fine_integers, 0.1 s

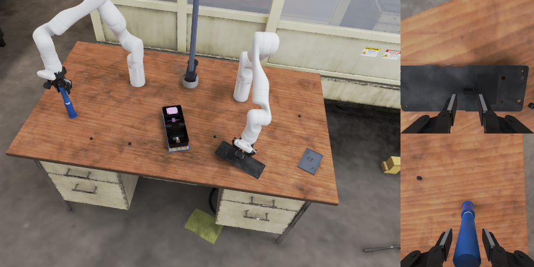R 403 -619 963, 1 0 -100, -18 -98 0, 50. L 542 350 830, -5 -10 -99, -39 -91 12, 34. Camera 1488 197 2151, -62 -4 -79, -14 99 5
40255,-61945,96294,-31264,2840,-116,4985,54165,34962,83006,29682,-6058,-502,3409

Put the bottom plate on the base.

40250,-61945,96296,-31264,2841,-116,4985,54119,34649,81306,29696,-6058,-461,3409
